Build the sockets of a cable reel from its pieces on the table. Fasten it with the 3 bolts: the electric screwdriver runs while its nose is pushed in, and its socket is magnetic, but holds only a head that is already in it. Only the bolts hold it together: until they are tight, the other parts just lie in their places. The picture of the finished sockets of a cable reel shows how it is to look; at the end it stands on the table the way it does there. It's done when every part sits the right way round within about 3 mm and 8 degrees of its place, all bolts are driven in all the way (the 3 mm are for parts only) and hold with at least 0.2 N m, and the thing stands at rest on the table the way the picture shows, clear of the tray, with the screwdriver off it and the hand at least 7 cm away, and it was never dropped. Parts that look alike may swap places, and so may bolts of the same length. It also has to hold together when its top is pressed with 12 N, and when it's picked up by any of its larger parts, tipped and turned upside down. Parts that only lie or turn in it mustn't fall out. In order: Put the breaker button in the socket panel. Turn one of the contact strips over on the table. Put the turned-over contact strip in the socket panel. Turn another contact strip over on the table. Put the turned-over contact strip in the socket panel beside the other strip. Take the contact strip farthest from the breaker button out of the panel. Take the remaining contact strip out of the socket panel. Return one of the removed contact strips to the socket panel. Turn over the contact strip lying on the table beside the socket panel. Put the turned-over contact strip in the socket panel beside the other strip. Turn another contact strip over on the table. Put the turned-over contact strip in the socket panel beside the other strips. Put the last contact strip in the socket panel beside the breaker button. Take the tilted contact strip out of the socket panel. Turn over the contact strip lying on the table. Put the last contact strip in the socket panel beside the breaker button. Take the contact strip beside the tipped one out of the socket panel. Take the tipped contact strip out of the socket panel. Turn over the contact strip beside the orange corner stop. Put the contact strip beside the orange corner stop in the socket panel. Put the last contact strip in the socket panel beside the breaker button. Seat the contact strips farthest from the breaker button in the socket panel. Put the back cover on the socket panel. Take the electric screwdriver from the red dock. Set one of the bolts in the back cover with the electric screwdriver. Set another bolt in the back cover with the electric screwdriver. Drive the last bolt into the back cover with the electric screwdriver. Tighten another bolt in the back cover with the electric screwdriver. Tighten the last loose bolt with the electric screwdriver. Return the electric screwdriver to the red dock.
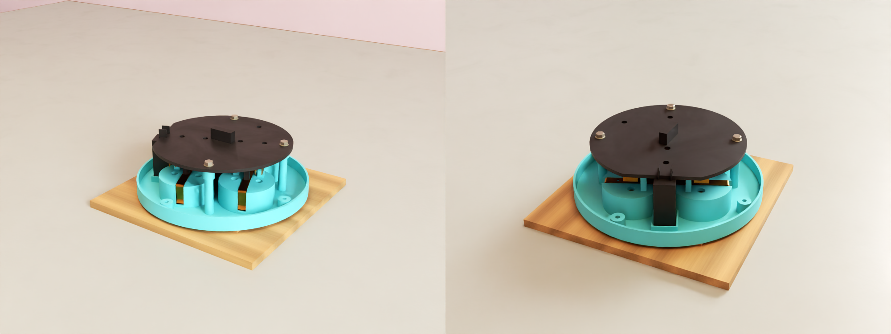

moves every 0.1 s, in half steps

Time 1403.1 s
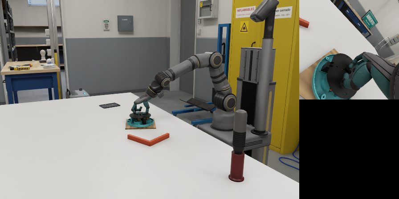C513 R483594583495600502400495497010t515523590i515554591m506536561e580527618

R500494500
R500482500t499500500
R500466500t500501500
R500452500t500502500
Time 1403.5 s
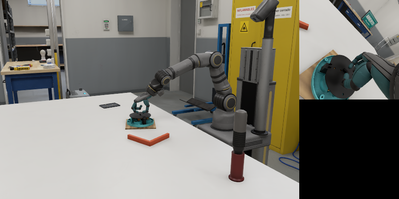C513 R483590583495600502400495497009t515523590i515554591m506536562e580527618

R500448500
R499452498
R499464498
R497478499
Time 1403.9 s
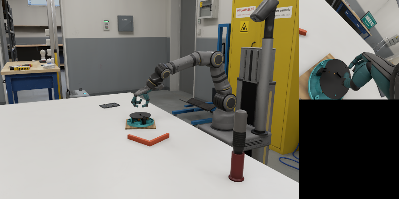C513 R483583582495600502400495497008t515524590i515554591m506536562e582526619

hold
hold
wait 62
R501494502
R503484501
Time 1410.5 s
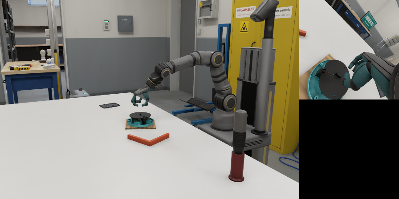C513 R483582582495600502400495497008t515525590i515554591m506536562e582526619

R503470501
R503460501
R501460502
R499466503
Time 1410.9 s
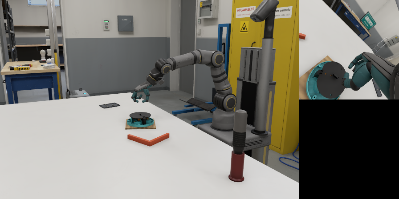C513 R483577582495600502400495497008t515525590i515554591m506536562e583526619

R498478501
R498488501
hold
hold
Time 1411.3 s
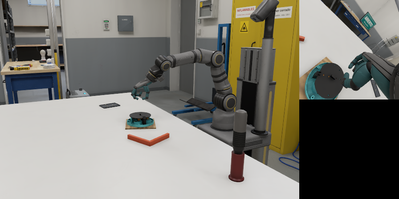C513 R483574582495600502400495497008t515525590i515554591m506536562e582526619

hold
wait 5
B503504500
B508514500
B516526499
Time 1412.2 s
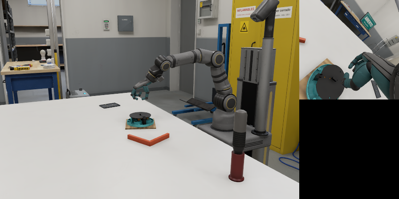C513 R483574579495600502400495497008t515525590i515554591m506536562e582526617

B523537499
B529546499
B532552499
B533554498
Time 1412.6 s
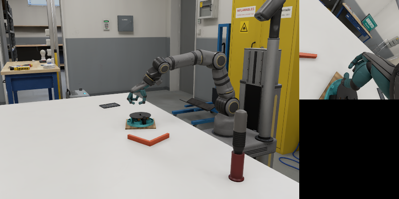C513 R479574556495600502400495497008t515525590i515554591m506536562e579526596

B533552498
B530547498
B525539499
B518529499
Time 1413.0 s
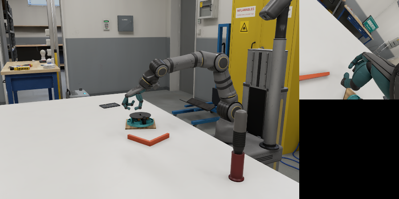C513 R476574535495600502400495498008t515525590i515554591m506536562e576526573

B510517500
hold
hold
hold
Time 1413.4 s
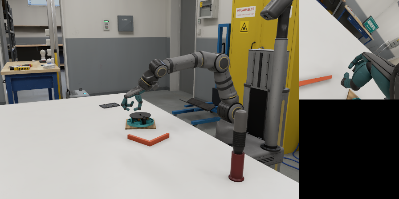C513 R475574532495600502400495498008t515525590i515554591m506536562e575526568

hold
hold
hold
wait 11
R500496511508504499500
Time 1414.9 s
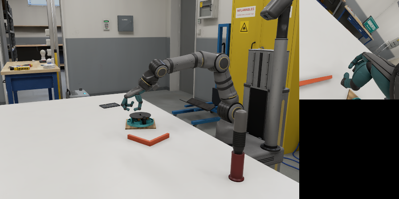C513 R475574532495600502400495498008t515525590i515554591m506536562e575526568

R498492522517510500500
R499488539532518500500
R498486555543524500500
R498482565554530500500
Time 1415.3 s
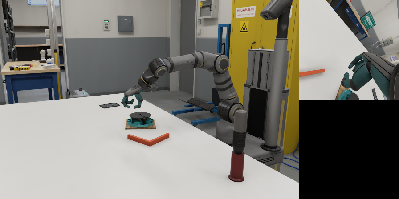C513 R475572540497598520400495507008t515525590i515554591m506536562e574527567

R498478570558532500500
R500478574561534501500
R501478577563534500500
R500478580563536500500
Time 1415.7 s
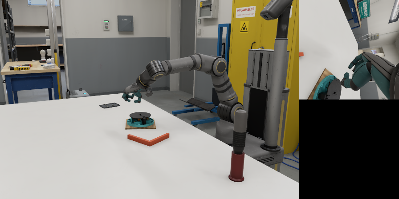C513 R476568553503585552403489524008t515525590i515554591m506536562e570529562

R496478581563534500500
R496480580563534500500
R498482581563534500500
R499480578563536500500
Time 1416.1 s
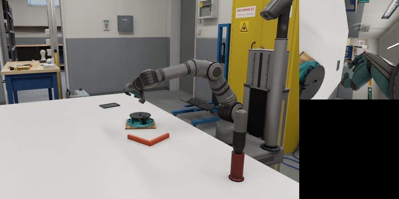C513 R476564567516562577410478536008t515525590i515554591m506536562e565533557

R501480577563534500500
R499480572558532500500
R498484565551528499500
R499488550539522499500
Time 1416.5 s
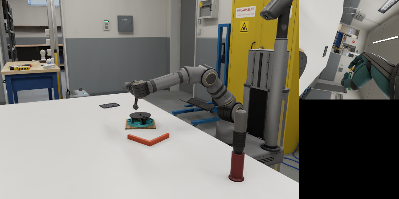C513 R476560579531535588417465543008t515525590i515554591m506536562e559539554

R499494535526514500500
R499498520515508500500
hold
hold
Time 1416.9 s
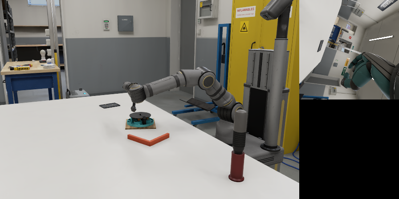C513 R476559583535527590419461544008t515525590i515554591m506536562e556542553

hold
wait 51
R499504503
R498516501
R498530501
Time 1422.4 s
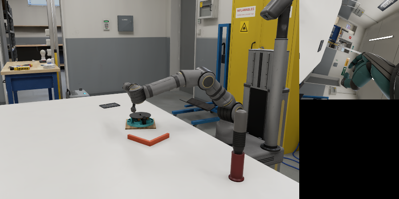C513 R476560583535527590419461544008t515525590i515554591m506536562e556542553

R500542500
R501546502
R501546502
R498548501
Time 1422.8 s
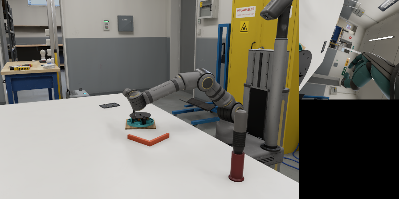C513 R476567583535527590419460544008t515525590i515554591m506536562e555543552

R500548500
R500546500
R500538500
R498528501
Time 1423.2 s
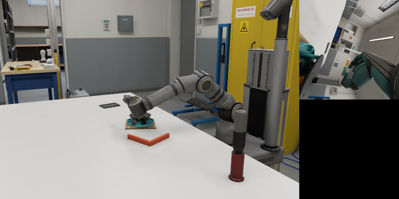C513 R476575583535527590419461544008t515525590i515554591m506536562e553545551

R498516501
R500508500499500498500
R500502500
hold
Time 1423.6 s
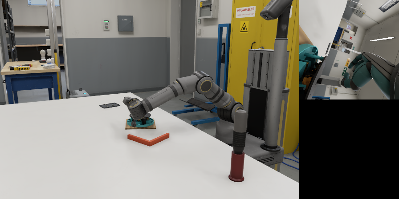C513 R476577582536527590419461544008t515525590i515554591m506536562e553546550

hold
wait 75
R501494502
R501482502
R499466503
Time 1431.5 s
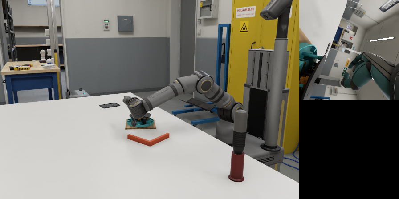C513 R476575583536527590419461544008t515525590i515554591m506536562e553546551

R498450501
R498438501
R498430501
R497430503
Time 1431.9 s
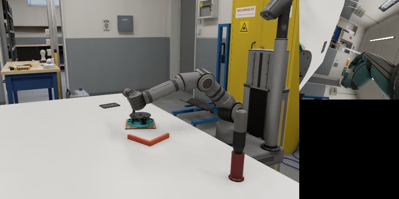C513 R476565583536527589419461544008t515525590i515554591m506536562e555544552

R497432503
R499440503
R499452503
R501466502
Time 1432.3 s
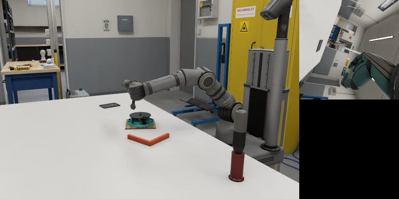C513 R475556583536527589419461544008t515525590i515554591m506536562e556542553

hold
hold
R498498501
hold
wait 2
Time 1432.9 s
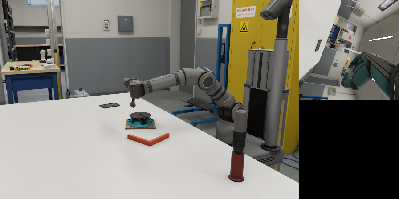C513 R475554583536527590419461544008t515525590i515554591m506536562e556542553

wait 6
Rt500500501i500501502m500500501
Rt500496506i499507508m499501508
Rt500483514i500520514m498510528
Rt500473513i501527511m498535540
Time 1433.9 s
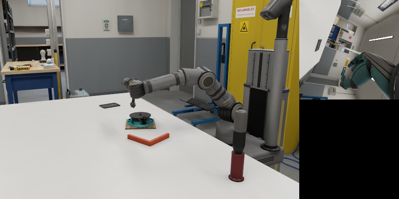C513 R475554583536527590419461544028t515514601i514569604m504540582e556542553

Rt500471506i503523504m499546532
Rt498481499i504514498m500541514
Rt498491498m500523502
Rm500510499
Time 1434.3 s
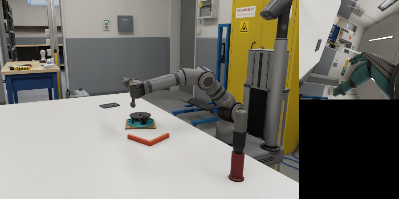C513 R475554583536527590419461544081t513491603i518586605m503587606e556542553

hold
Rm500502500
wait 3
R507500495500496500500
R517502482502490499500
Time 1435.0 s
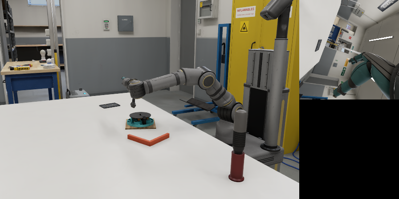C513 R476554583535527590418461543081t513490603i518585605m503590605e556541553

R533504465501482497500
R550506447502472495500
R565506431503464492500
R576508417504456490500
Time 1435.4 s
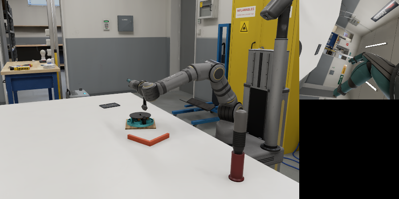C513 R484555574520524595411463528081t513490603i518585605m503590605e566534554

R583510406504452488500
R588512402502450488500
R589512399502450488500
R588512402504450488500
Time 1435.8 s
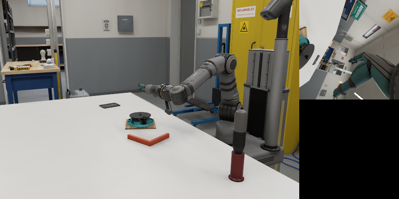C513 R497557557493522597405469500081t513490603i518586605m503590605e581526560

R586512403504450488500
R588514402504450490500
R588514402504452490500
R587512400504452488500
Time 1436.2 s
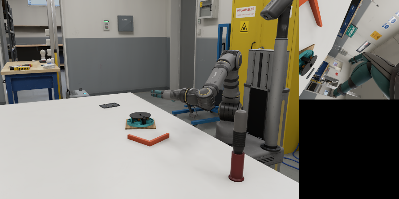C513 R511560541466520592408475471081t513490603i518586605m503590605e590523567

R586512403504450488500
R586512404504450488500
R587512406504450488500
R587514406504450488500
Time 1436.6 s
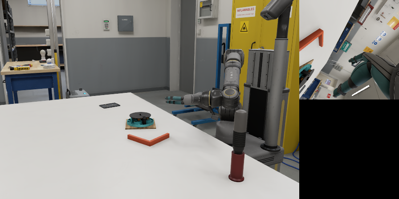C513 R525562524442521579418482445081t513490603i518586605m503590605e594522571

R587514406504450488500
R585514407504450488500
R584512410504450490500
R583512412504448488500
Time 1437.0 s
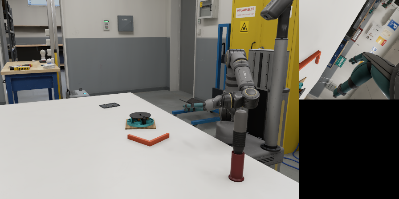C513 R539564507423524560437489423081t513490603i518586605m503590605e596522573

R583512412504448488500
R582512410504448488500
R583514406504450488500
R583514406504448488500
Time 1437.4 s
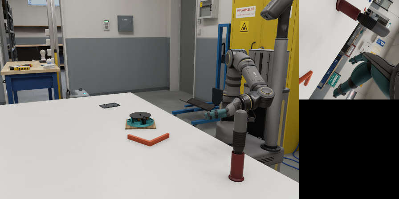C513 R553567491411528535462494408081t513490603i518587605m503590605e598522572

R581512407504448488500
R579512407502448488500
R577514408502448488500
R575516407504448488500
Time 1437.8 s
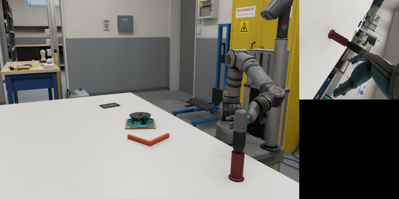C513 R567569475406534509490498401081t513490603i518587605m503590605e598522570

R573514410504448490500
R572512412504450490500
R568510418503452490500
R559510427503458490500
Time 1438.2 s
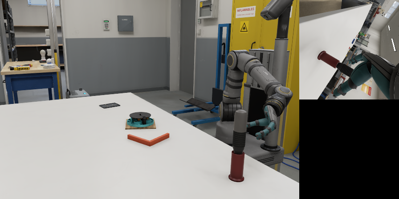C513 R580572459409539484518500402081t513490603i518587605m503590605e598523565

R546506443501466493500
R531502459502476495500
R519498477500486496500
hold
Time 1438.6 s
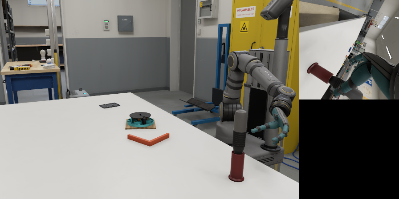C513 R586572452414542472531501405081t513490603i518587605m503590605e598524562

hold
hold
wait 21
R490498497t500504501i500499500
R476498495t500503501i500498500m500496500
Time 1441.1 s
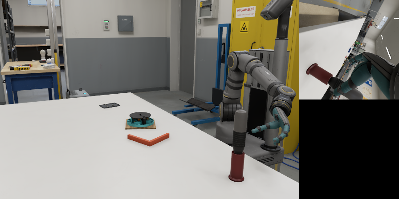C513 R586572452414542472531500405081t513491603i518587605m503590605e598524562

R461498488
R449498486
R441498483
R438498484
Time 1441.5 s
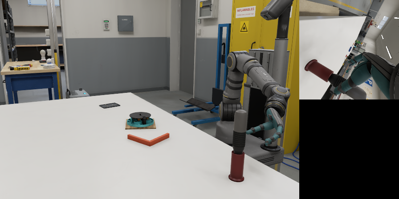C513 R579572449414542472531501405079t513493604i518582606m503586605e596524561

R438498484
R438498486
R438496486t500505500i500501499m500495500
R443496488
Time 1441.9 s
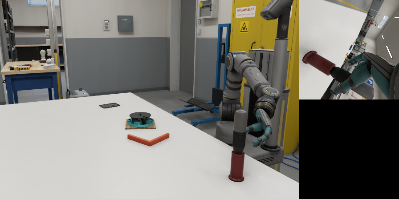C513 R569572447414542472531501405077t513494604i518581607m503585605e595524559

R450498488t500504500i500501499m500496500
R457498489i500502499
R461500490i500503498
R462500492i500505498
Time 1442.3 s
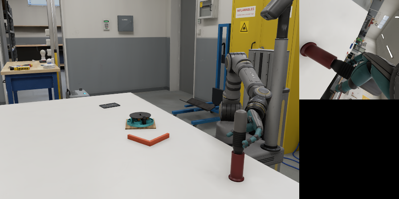C513 R562572444414542472531501405070t513498604i517579607m503581605e593525558

R464498491t500506501m500498500
R467498494t500513501i500499500m500496500
R476498495t501520500i500494501m500493500
Rt500495499i501503498m500502500
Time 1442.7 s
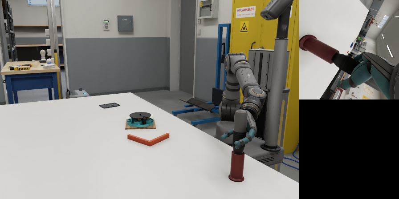C513 R556572443414542472531501405054t513510605i517575608m504577605e592525556

Ri501508497m500504500
R496498502i501509497
Ri500506498
Ri500504498
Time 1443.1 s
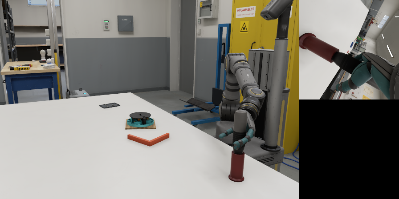C513 R556572443414542472531500405069t513499604i518579607m503581605e591526556

Ri500504498
Ri500504498
Ri500504498
Rt500504500i500506498m500498500
Rt500509500i500500498m500492500
Rt500513500i500496498m500488500
Rt500506500i500494499m500488500
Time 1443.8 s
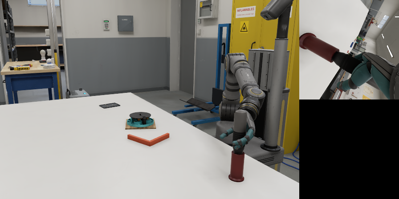C513 R556572443414542472531500405057t513507604i517578606m504573605e591526556

Rt500505500i500492499m500495500
Rt500501500i500498500m500500499
Rt500511499i500494500m500497499
Rt502526495i500486499m500491498
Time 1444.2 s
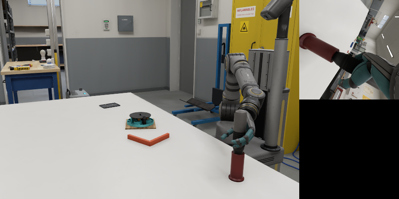C513 R556572443414542472531500405045t513512604i517572605m504568605e591526556

Rt504538487i500475496m500486497
Rt499492501i500499500m500501501
hold
Rt498472506
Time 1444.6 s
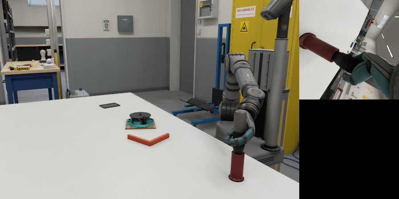C513 R556572443414542472531500405027t513523603i517562605m504563605e591525556

Rt499489501
Rt500497500
Rt500507500i500498500m500498500
Rt500507500i500492500m500495500
